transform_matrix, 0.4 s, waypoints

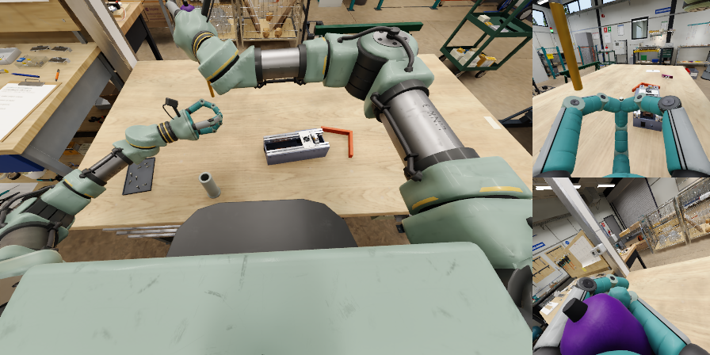R 647 180 394, 87 50 4, 26 -38 -89, 12, tips 0 3 136, -13 -8 58, 20 -14 86. L 543 116 193, 40 -92 2, -82 -35 45, 0, tips 0 8 132, 7 -4 132, -6 -4 131. Base. Camera 93 -1 580, 49 -3 -87, -5 -100 0
right matrix: 0.428 0.257 0.866 0.647 -0.777 -0.384 0.498 0.180 0.461 -0.887 0.036 0.394; gripper: 0.012; thumb: 0.000 0.003 0.136; index: -0.013 -0.008 0.058; middle: 0.020 -0.014 0.086
left matrix: 0.403 -0.823 0.401 0.543 0.199 -0.349 -0.916 0.116 0.894 0.448 0.023 0.193; gripper: 0.000; thumb: 0.000 0.008 0.132; index: 0.007 -0.004 0.132; middle: -0.006 -0.004 0.131
base: 0.000 0.000 0.000

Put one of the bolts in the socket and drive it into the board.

right matrix: 0.435 0.245 0.867 0.629 -0.773 -0.392 0.499 0.172 0.462 -0.887 0.019 0.395; gripper: 0.000; thumb: 0.000 0.006 0.134; index: 0.015 0.012 0.020; middle: -0.021 0.000 0.022
left matrix: 0.403 -0.823 0.401 0.543 0.198 -0.349 -0.916 0.116 0.894 0.448 0.022 0.193; thumb: 0.000 0.006 0.130; index: 0.003 -0.002 0.129; middle: -0.004 -0.002 0.130
